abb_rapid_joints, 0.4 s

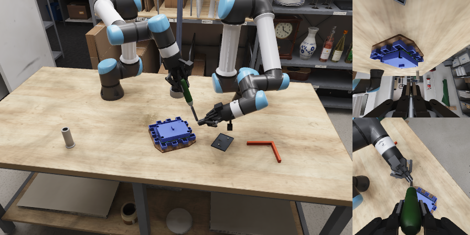R joints 33 12 82 105 73 -21, 471 88 347, 1 35 -94, 83 -53 -19, 30. L joints -15 1 131 109 34 62, 473 185 161, 0 -86 -51, 100 -1 0, 3. Camera 1449 198 917, -79 -11 -60, -14 99 0
T_ROB_R: MoveAbsJ [32.9,11.7,82.2,105.4,73.3,-20.9], vmax, fine, tool0;
T_ROB_R: g_MoveTo 30.3;
T_ROB_L: MoveAbsJ [-15.0,1.2,131.3,109.4,34.3,61.8], vmax, fine, tool0;
T_ROB_L: g_MoveTo 3.0;

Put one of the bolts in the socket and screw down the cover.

T_ROB_R: MoveAbsJ [33.1,11.7,82.5,106.1,73.4,4.6], vmax, fine, tool0;
T_ROB_R: g_MoveTo 10.4;
T_ROB_L: MoveAbsJ [-15.0,1.1,131.3,109.1,34.0,61.6], vmax, fine, tool0;
T_ROB_L: g_MoveTo 0.2;
